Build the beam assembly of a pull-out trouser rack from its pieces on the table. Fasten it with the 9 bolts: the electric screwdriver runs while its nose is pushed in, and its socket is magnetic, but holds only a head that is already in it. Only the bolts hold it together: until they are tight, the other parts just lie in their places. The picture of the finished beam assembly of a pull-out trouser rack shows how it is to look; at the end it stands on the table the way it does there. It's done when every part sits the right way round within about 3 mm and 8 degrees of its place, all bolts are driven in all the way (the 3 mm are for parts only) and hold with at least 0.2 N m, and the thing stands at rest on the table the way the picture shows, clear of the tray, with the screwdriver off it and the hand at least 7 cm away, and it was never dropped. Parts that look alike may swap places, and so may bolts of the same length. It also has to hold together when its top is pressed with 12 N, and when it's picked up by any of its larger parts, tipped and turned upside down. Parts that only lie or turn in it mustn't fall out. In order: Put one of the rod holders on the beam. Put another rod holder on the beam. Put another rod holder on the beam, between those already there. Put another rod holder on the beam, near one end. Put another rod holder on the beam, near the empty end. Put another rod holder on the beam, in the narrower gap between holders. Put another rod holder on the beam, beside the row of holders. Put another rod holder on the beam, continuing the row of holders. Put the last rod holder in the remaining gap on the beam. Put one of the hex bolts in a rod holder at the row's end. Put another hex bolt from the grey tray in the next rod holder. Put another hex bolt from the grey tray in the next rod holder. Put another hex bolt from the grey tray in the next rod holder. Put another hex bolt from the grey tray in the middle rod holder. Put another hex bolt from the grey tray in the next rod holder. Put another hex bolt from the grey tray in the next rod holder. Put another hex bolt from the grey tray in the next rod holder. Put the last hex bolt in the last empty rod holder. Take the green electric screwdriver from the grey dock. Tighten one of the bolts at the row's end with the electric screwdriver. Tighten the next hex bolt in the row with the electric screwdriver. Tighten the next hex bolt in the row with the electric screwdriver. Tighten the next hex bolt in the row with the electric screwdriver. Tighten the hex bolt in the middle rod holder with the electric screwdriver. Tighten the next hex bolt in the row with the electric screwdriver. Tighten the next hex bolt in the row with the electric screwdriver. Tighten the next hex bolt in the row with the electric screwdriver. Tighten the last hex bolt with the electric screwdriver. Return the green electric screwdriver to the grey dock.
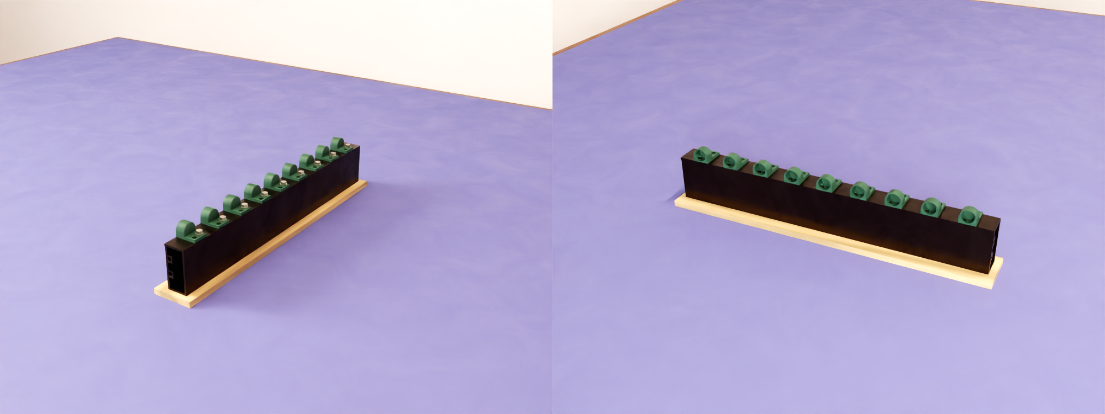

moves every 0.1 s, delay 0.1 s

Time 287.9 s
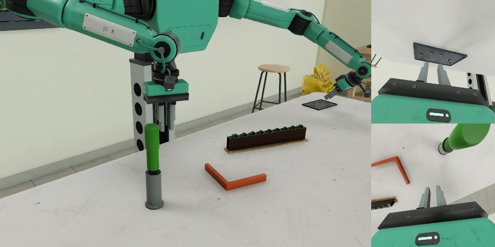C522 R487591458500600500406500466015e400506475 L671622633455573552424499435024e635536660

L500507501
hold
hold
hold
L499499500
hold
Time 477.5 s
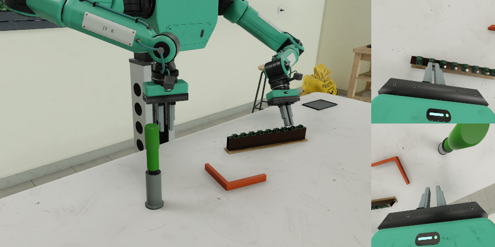C522 R487591458500600500406500466015e401504475 L594616529517582446406497467006e622565645

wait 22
L500499502
hold
L500501501
L500502501
L500503501
hold
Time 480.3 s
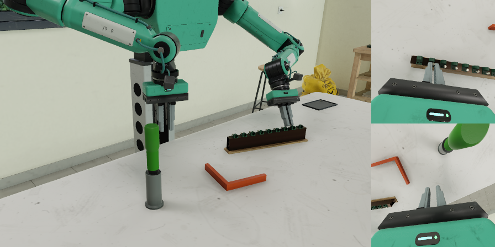C522 R487591458500600500406500466015e401504475 L594616530517582446406497467006e622565645

hold
hold
hold
hold
hold
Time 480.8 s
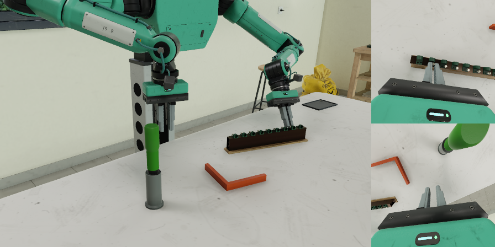C522 R487591458500600500406500466015e401504475 L594617530517582446406497467006e622565645

hold
hold
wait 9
L500499501500500500514
L500499501500500500506
hold
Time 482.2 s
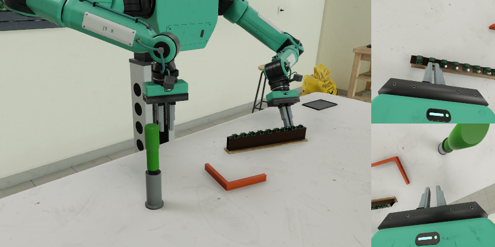C522 R487591458500600500406500466015e401504475 L594617530517582446406497467014e622565645

hold
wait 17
L500498501
L499492502
L501485504501501500500
L507478512503506501500
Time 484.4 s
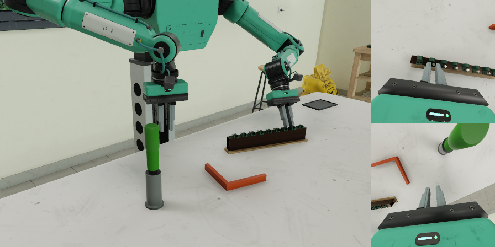C522 R487591458500600500406500466015e401504475 L594616530517582446406497467012e622565645

L514474522507511502500
L522478534511517503500
L527484542513521502512
L530489547515523501500
L530491549516524501500
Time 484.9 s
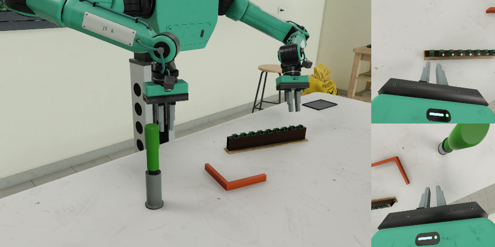C522 R487591458500600500406500466015e401504475 L603605543503590456401498488024e630550655

L531493550517525499500
L532494551517525498500
L532496551516525496500e503477518
L531497551516526494500
L532498552516526493500
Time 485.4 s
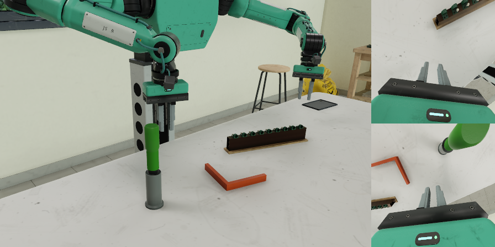C522 R487591458500600500406500466015e401504475 L619602568493599485405498532024e633535668

L532499551515525491500
L533501552514525490500
L532502552513526489500
L532503552512525488500
L531505551510525486500
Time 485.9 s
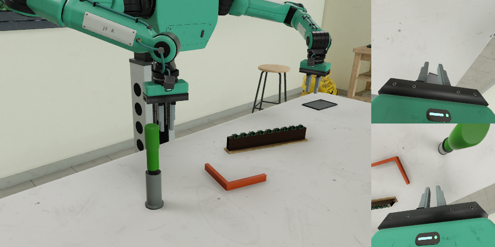C522 R487591458500600500406500466015e401504475 L638602597511599512433498574024e630526683

L531506550509525486500
L531507548507524486500
L531509547506523485500
L530511546505523485500
L528513544503523485500
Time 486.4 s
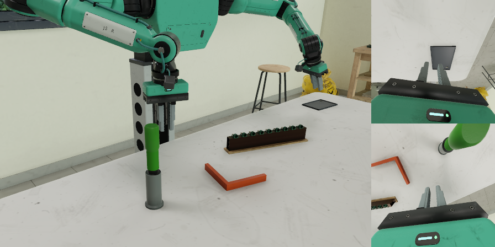C522 R487591458500600500406500466015e401504475 L653606620539591514467499594024e624520698

L528515544501523485500
L527518543500521486500
L524522540500519487500
L518525531499515490500
L511525521499511494500
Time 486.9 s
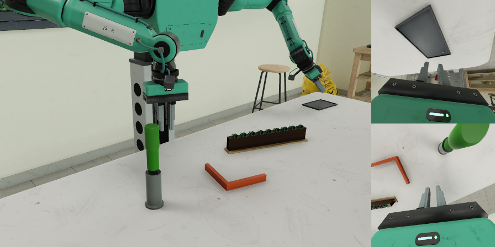C522 R487591458500600500406500466015e401504475 L669617644564576495509499600024e614510712

L505520511499506497500
L501513504499502498500
L500506501
hold
hold
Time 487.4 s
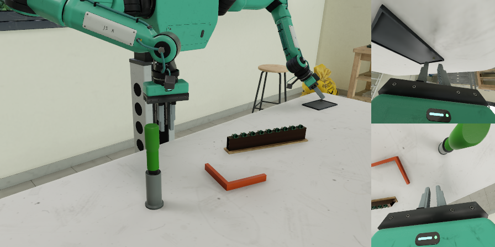C522 R487591458500600500406500466015e401504475 L672624648567573489516500599024e615512711

hold
hold
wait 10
L499499500500501500487
L498500500500505500500
L498501499500509500500
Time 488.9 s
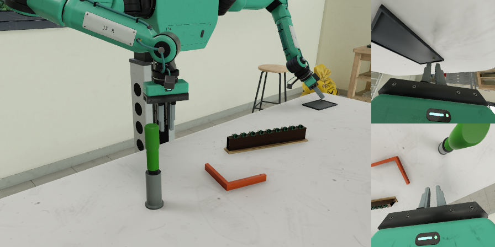C522 R487591458500600500406500466015e401504475 L672624648567573488517500598011e615512711

L498502498500513500500
L497503498500514500500
L497503499500510500500
L498503500500505500500
L499503500
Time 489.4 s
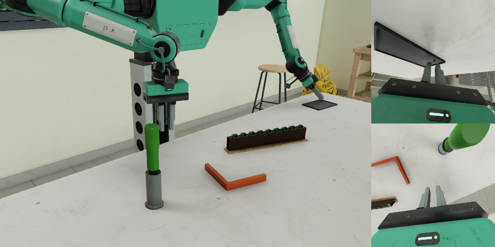C522 R487591458500600500406500466015e401504475 L671626647563573475536500593011e615511712

L498502500
L498502500
L499502501
L499502501
L499502500
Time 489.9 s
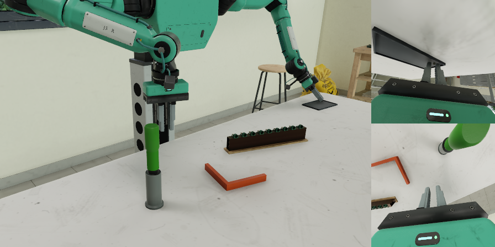C522 R487591458500600500406500466015e401504475 L671628647563573475537500593011e615512711

hold
L499499500
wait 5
L500499500500500500489
hold
hold
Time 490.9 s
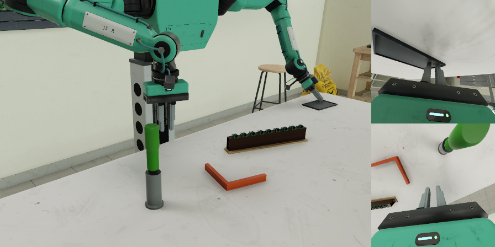C522 R487591458500600500406500466015e401504475 L670628647563573475537500593010e615512711

L499499501
hold
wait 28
L499494500
L499487499
L496476495500497501500
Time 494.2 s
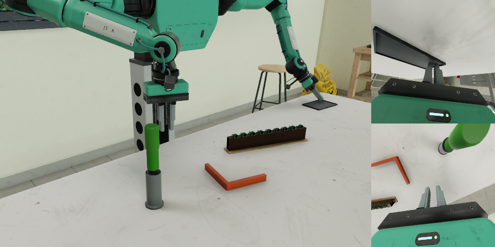C522 R487591458500600500406500466015e401504475 L671627647563573475537500593006e615512712

L492468488500493504500
L487466478501488507500
L481469467501484511500
L476475461501481513500
L475479459500480514500
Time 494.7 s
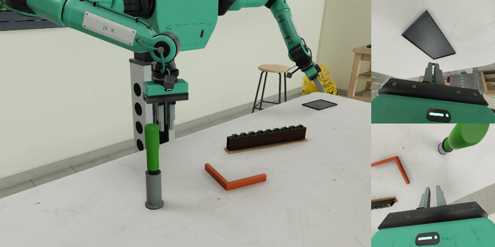C522 R487591458500600500406500466015e401504475 L663610634556582490514503599006e614509712

L474483458498478515500
L473485457497477515500
L471488456496477515500
L471490455494476515500
L472492454492476514500e518520465
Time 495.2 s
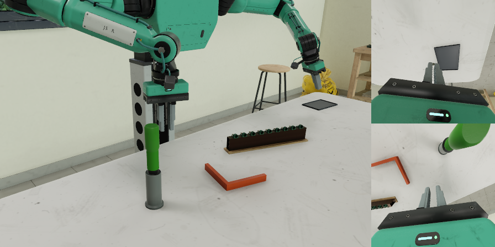C522 R487591458500600500406500466015e401504475 L650604614535594502477506597006e622519701

L473492453491475513500
L473494453490475512500
L472496452488474512500
L472497451487474511500
L471498451486474509500
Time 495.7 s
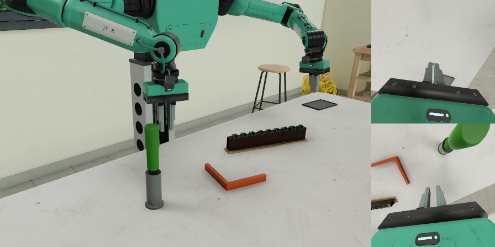C522 R487591458500600500406500466015e401504475 L634601586511599494430512571006e630531681

L470499450485474508500e505517473
L470501451484474507500
L471502452483473505500
L471503453483473503500
L471504454484474502500
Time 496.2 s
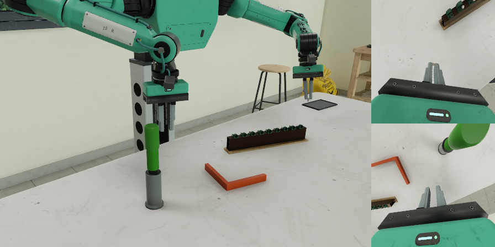C522 R487591458500600500406500466015e401504475 L620602562508596473406516530006e631539670

L471507454484475500500
L472511456484475499500
L474514459485475498500
L478517466487479497500e482538465
L482519473490484497500
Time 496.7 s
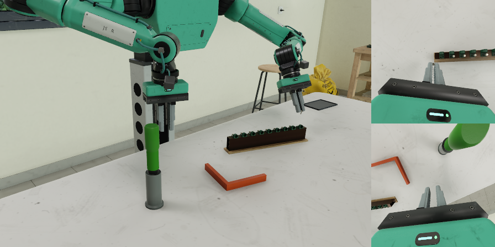C522 R487591458500600500406500466015e401504475 L606607539525586455403518481006e626558653

L489517484494490498500
L495513494497495499500
L499507500499498499500
hold
hold
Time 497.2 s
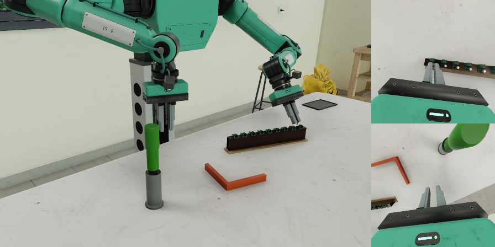C522 R487591458500600500406500466015e400505475 L602614533533581452407519467006e620569645

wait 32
L501500500
L502501500
L502501500
L501502501
L500502501
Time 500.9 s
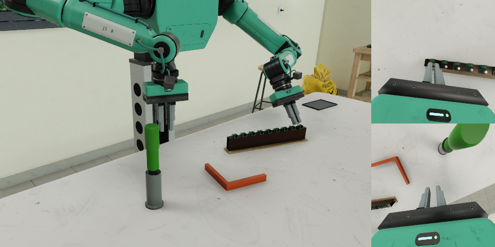C522 R487591458500600500406500466015e400505475 L602615532533581452407519467006e620569645

L500502501
L500502501
L500503501
hold
hold
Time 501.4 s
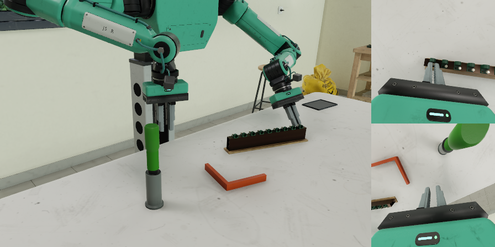C522 R487591458500600500406500466015e400505475 L602617533533581453407519467006e619569645

hold
hold
hold
hold
hold
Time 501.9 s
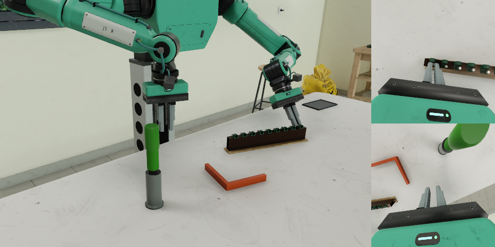C522 R487591458500600500406500466015e400505475 L602617532533581452407519467006e619569645

hold
hold
hold
hold
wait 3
L500499501499500500514
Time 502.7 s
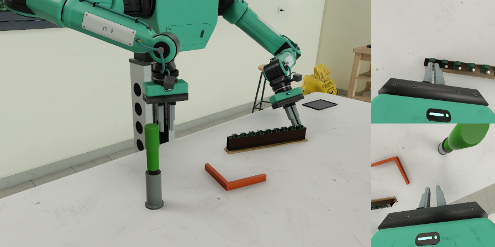C522 R487591458500600500406500466015e400505475 L602617532533581452407519467006e619569645

L500499501499500500506
hold
hold
hold
hold
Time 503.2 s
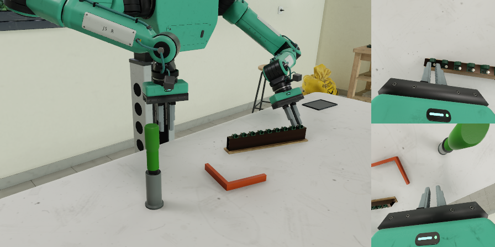C522 R487591458500600500406500466015e400505475 L602616532533581452407519467012e619569645

hold
hold
hold
hold
hold
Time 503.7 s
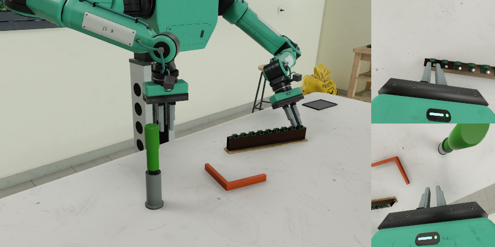C522 R487591458500600500406500466015e400505475 L602616532533581452407519467012e619569645

hold
hold
hold
hold
hold
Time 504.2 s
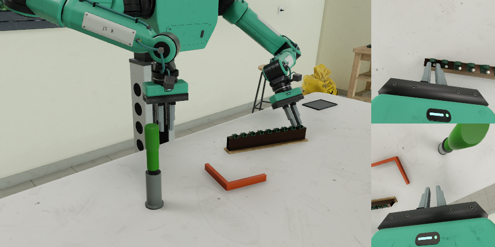C522 R487591458500600500406500466015e400505475 L602616532533581452407519467012e619569645

hold
hold
hold
hold
hold
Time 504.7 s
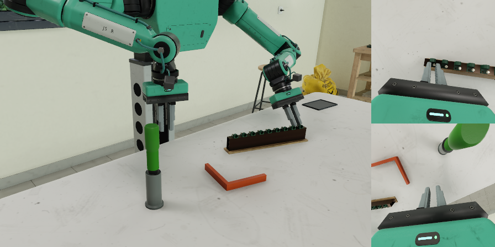C522 R487591458500600500406500466015e400505475 L602616532533581452407519467012e619569645

hold
hold
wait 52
R500494501 L500495501
R499487501500502500500 L499488501500500500511
R499475498500508500500 L496477499497500501500
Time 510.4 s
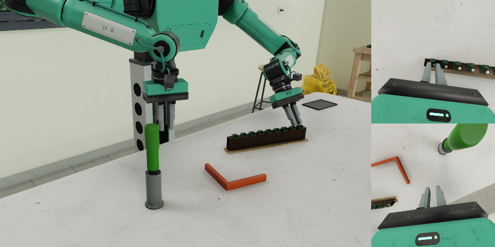C522 R487589458500600500406500467015e400504475 L602614532533581452407519467020e620569645

R498465494500516500540 L490468495492500502500
R497462490500524500540 L480472490484501503500e497503506
R496467488500530500540 L471485485476501504500
R497475486500533500523 L472502486476502503500
R497482485500534501500e503493499 L478516490481502501500
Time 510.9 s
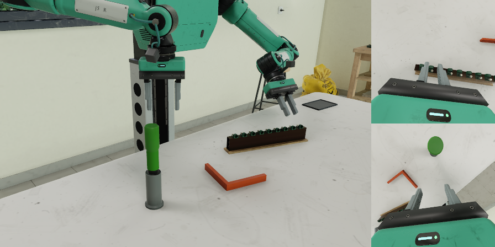C522 R485573453500600500400500505064e397501477 L593604527529568432406505465023e618571648

R497486484500534501500 L487519494489502500500
R497488484500534500500 L494515498495501500500
R496491485500533500500 L499507500
R496492485500533500500
R496493485499534500500e505496498
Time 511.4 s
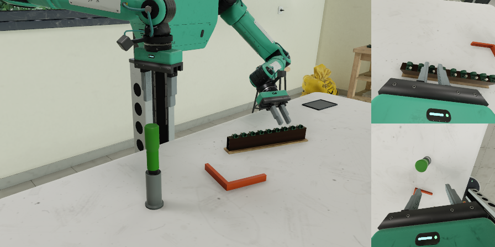C522 R484567444500600501421499562064e397500477 L589611525528558423406500466023e611579652

R496495486499534501500
R497497486500534500500
R496501486500533500500
R496503485500533500500
R496504486500533500500e507498497
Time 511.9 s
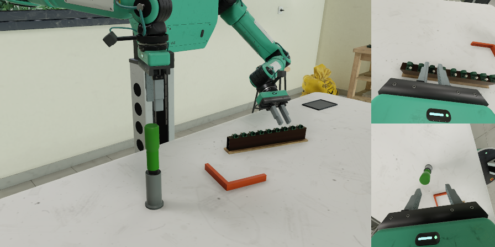C522 R481567435500600501478499598064e398499476 L589611525528558423406500466023e611579652

R497508488500530500500
R498510490499525500500
R498512493499517500500
R498511496500509500500
R499507500500503500500
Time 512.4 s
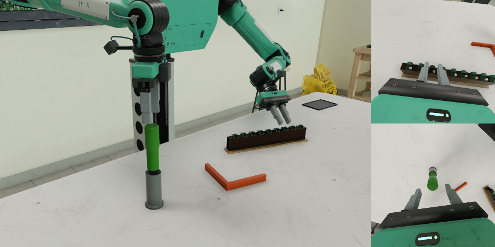C522 R480572430500600501516500599064e400500476 L589611525528558423406500466023e611579652

hold
R500499502
hold
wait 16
R500503501 L500501501
R501510501 L499503501e500499499
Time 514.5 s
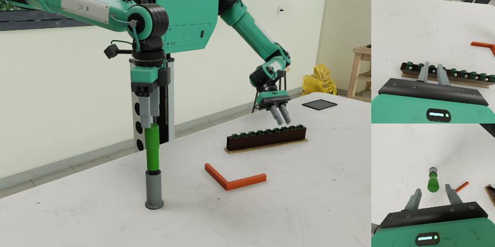C522 R480574430500600501517499598064e400500475 L589611525528558423406500466023e611579652

R500518501 L499506501
R499525501 L500507500
R499527501 L500507501
R500526501 L500504501
R501520501 L500502502
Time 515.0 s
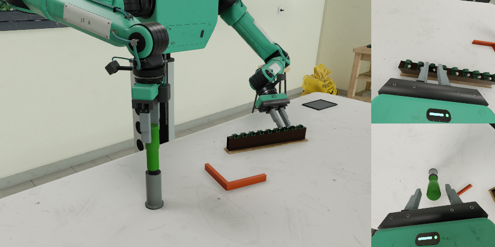C522 R480585430500600501517499598064e403504474 L588615524528558423406500466023e610580652

R500513502500501500460e507501497 L500502501
R500506502499501500460 L500502501
R500500501499500500460 L500502501
R500499501500500500490 L500502502
R500498500500500500490
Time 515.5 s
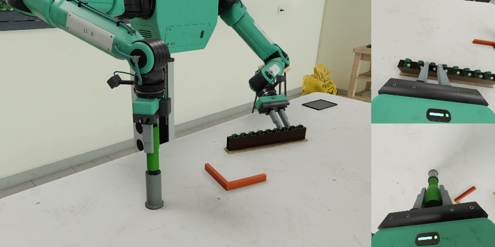C522 R480591430500600500518500598034e404504473 L588616524528557423406500466023e610580652

R500498501499500500490
hold
hold
hold
hold
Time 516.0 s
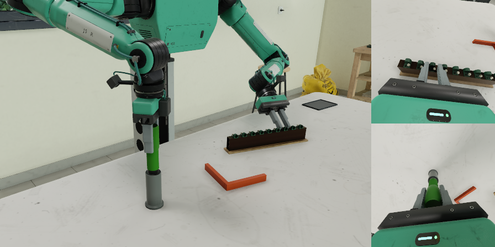C522 R480591430500600500518500598034e404504474 L588616525528557423406500466023e610581653

hold
hold
hold
hold
hold
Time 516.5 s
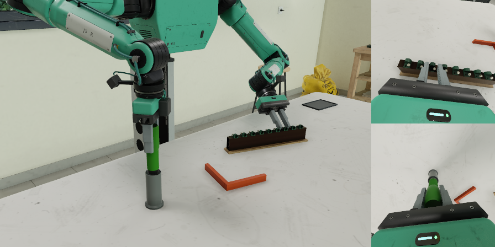C522 R480591430500600501518500598034e404504474 L588616525528557423406500466023e610581653

hold
hold
hold
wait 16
R500497500
R500491500
